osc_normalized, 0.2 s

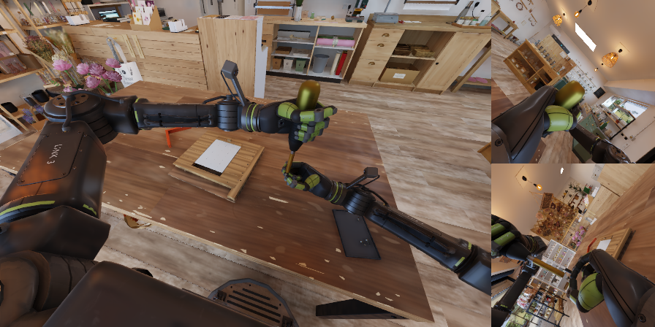R 402 7 176, -55 81 19, 83 56 0, 0, tips 18 40 106, 20 53 108, 7 45 63, -10 43 56, -22 42 51. L 359 -42 372, -73 -68 8, -69 71 -17, 0, tips 36 -65 102, 20 -35 72, 5 -34 72, -9 -29 69, -21 -28 67. Base. Head 17 47. Camera 99 23 535, 65 20 -73, 29 -96 0

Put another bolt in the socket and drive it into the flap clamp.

[0.001, -0.003, 0.025, 0.000, 0.000, 0.000, 0.99, 0.000, 0.000, 0.000, 0.000, 0.000, 0.000, 0.000, 0.000, 0.000, 0.000, 0.000, 0.000, 0.000, 0.000, 0.000, 0.000, 0.000, 0.000, 0.000, 0.000, 0.000, 0.99, 0.000, 0.000, 0.000, 0.000, 0.000, 0.000, 0.000, 0.000, 0.000, 0.000, 0.000, 0.000, 0.000, 0.000, 0.000, 0.000, 0.000, 0.000, 0.000, 0.000]
